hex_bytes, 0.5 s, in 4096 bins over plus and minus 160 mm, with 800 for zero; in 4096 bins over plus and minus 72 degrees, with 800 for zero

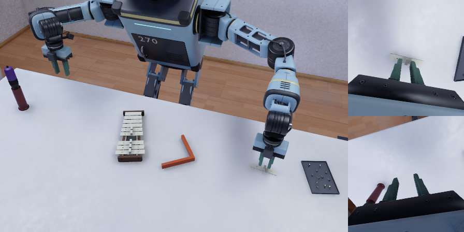R -486 792 1178, 0 100 0, 94 0 -33, 40. L 340 932 780, 0 100 1, 91 0 -41, 22. Base. Camera 965, 0 67 75, 100 0 0

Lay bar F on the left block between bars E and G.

800800800800800800A1D7F381A8C07FA7F280ECD0800800800
